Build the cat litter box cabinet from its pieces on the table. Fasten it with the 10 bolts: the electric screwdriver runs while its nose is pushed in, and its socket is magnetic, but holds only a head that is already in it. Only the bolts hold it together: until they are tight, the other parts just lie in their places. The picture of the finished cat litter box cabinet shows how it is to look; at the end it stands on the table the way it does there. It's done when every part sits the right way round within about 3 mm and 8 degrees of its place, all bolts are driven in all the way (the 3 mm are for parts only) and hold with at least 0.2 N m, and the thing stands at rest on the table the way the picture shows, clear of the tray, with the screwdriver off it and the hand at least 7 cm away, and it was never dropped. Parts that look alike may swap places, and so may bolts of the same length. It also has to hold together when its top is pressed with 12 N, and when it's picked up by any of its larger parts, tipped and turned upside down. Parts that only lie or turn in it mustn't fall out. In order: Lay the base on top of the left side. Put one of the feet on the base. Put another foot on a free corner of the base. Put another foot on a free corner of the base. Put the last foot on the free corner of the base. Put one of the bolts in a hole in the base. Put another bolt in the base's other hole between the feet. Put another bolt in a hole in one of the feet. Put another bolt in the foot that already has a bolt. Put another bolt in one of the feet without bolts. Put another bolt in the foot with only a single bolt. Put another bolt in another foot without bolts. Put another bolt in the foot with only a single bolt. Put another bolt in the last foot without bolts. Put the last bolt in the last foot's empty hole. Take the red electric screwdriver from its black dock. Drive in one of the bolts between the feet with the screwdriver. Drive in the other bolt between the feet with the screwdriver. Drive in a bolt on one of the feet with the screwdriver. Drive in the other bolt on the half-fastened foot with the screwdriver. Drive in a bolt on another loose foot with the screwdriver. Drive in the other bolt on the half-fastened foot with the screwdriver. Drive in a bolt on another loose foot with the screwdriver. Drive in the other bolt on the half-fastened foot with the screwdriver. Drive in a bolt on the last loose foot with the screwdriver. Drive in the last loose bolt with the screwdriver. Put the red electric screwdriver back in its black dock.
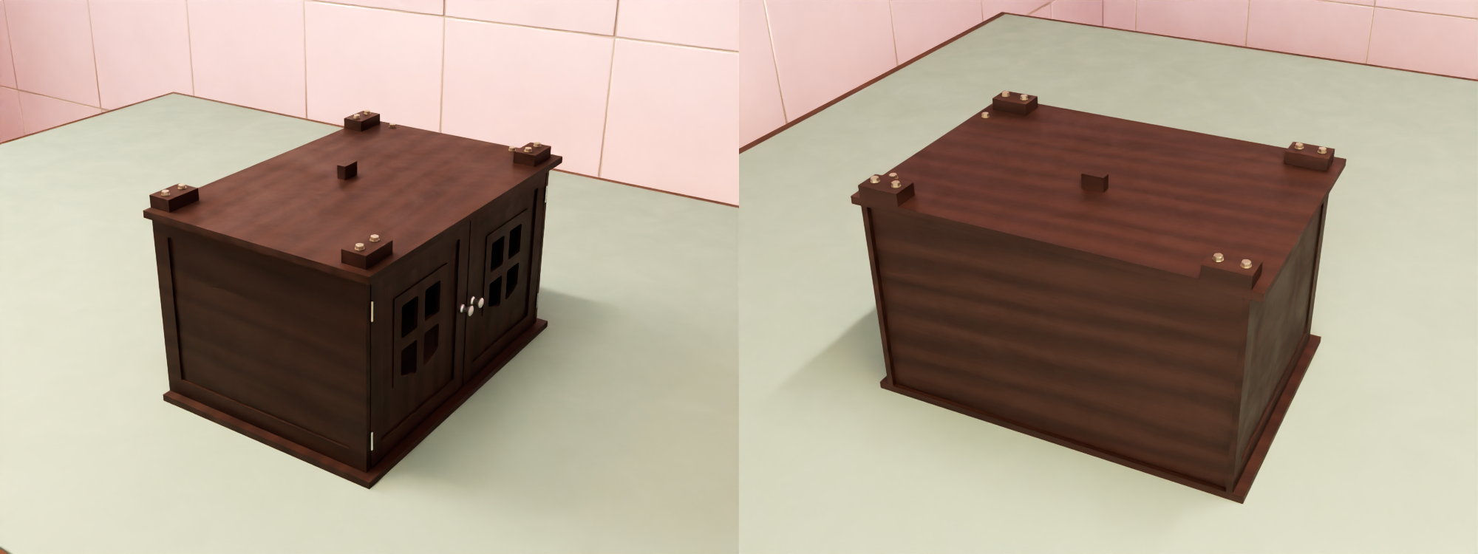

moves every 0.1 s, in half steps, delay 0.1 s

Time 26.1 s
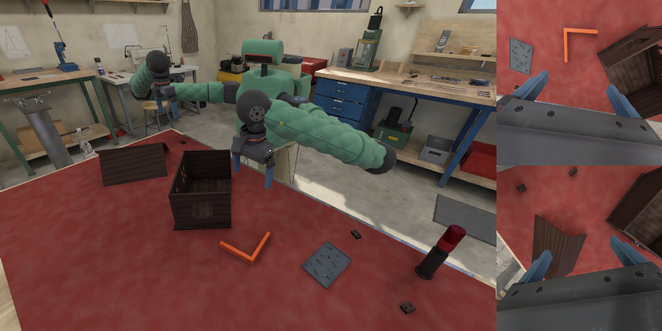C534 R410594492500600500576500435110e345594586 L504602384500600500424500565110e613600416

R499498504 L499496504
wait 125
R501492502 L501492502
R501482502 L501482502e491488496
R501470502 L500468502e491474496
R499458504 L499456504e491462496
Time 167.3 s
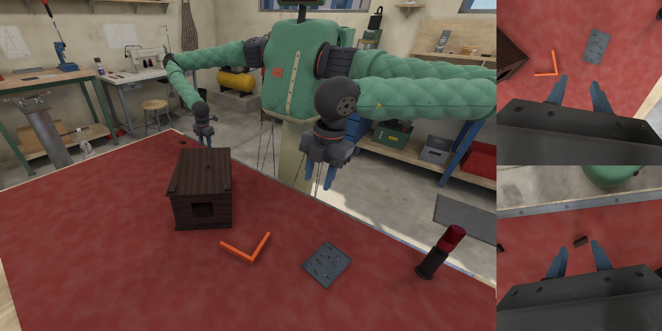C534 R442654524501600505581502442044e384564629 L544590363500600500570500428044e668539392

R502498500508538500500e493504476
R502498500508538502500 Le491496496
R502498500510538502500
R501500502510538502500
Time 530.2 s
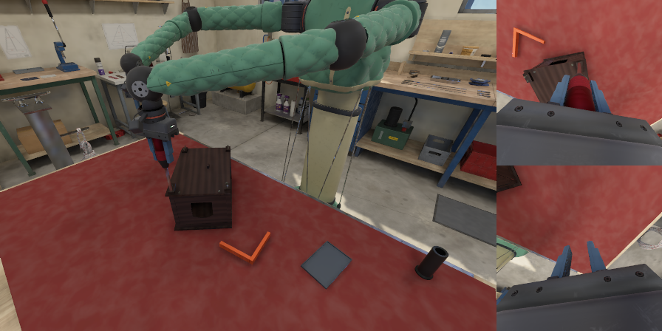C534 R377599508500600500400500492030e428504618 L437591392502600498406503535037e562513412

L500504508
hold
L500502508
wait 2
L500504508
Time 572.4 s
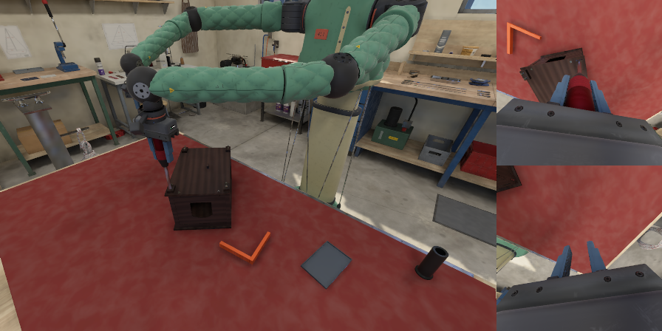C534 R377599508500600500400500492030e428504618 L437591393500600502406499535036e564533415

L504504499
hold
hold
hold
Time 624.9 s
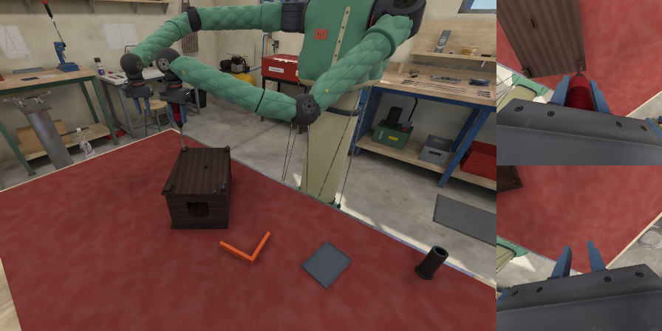C534 R377599508500600500400500492030e428504618 L433589459500600501406500535036e554570449

hold
hold
hold
hold
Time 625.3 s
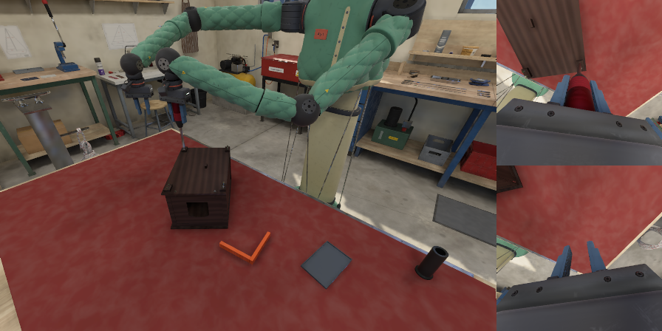C534 R377599508500600500400500492030e428504617 L433589459500600501406500535036e554570449

hold
hold
hold
hold
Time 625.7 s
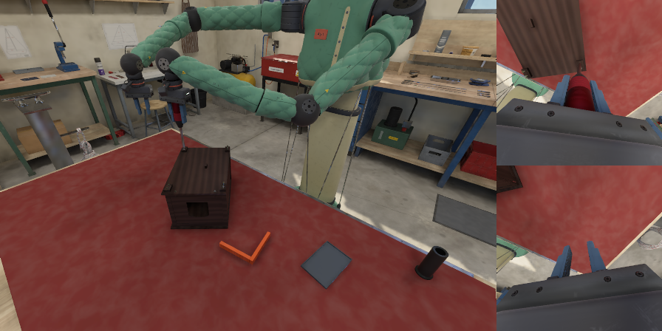C534 R377599508500600500400500492030e428504617 L433589459500600501406500535036e554570449

hold
hold
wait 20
Le485480501
Le489464479
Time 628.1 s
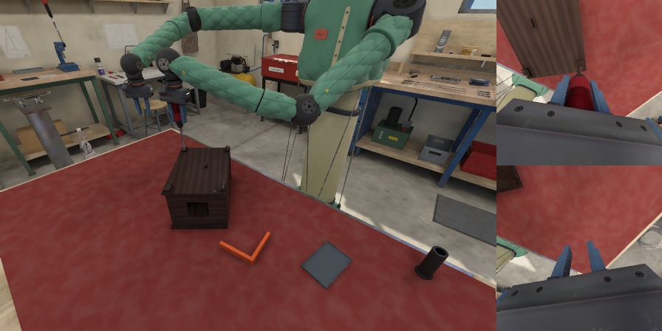C534 R377599508500600500400500492030e428504617 L433589459500600501406500535036e554570449

Le491446459
Le491434451
Le490430454
Le489426458
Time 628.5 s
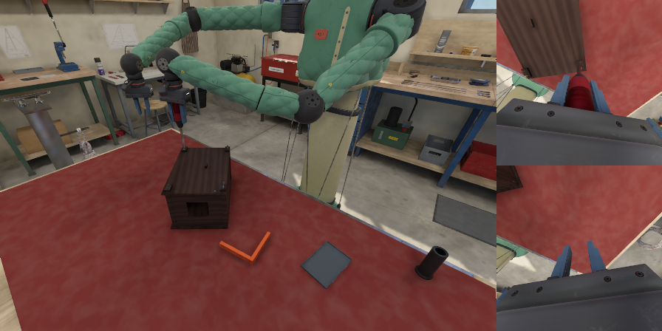C534 R377599508500600500400500492030e428504617 L433589459501600500406500535036e555563441

Le488426464
Le485424470
L502494500e483422475
L502492500e482418479
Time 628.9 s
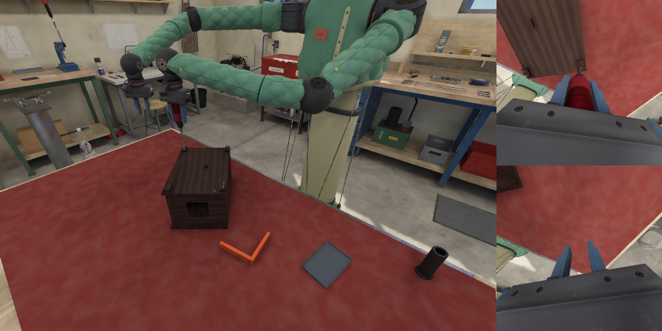C534 R377600508500600500400500492030e428504618 L433589459501600500406500535036e556549430

Le481420485
Le480422491
Le478420497
Le476420505
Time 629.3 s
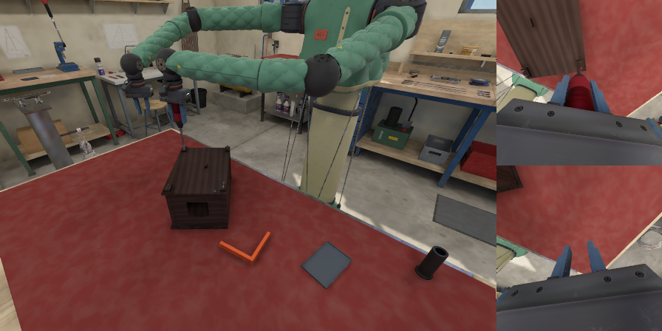C534 R377600508500600500400500492030e428505618 L433589459501600501406500535036e555533423

Le475422510
Le474424514
Le473428520
Le471428526
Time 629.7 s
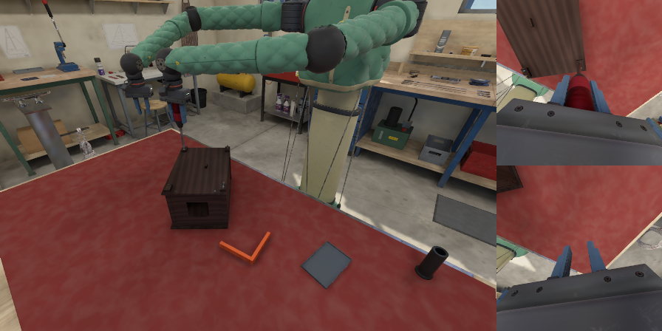C534 R377600508500600500400500492030e428504618 L433589459500600501406500535036e553515421

Re495508476 Le470438530
L506494499
hold
hold
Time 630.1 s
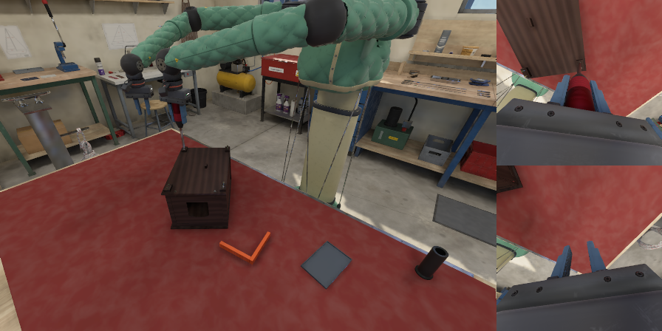C534 R377600508500600500400500492030e428505618 L433589459500600501406500535036e551501422

L504496499
hold
hold
hold
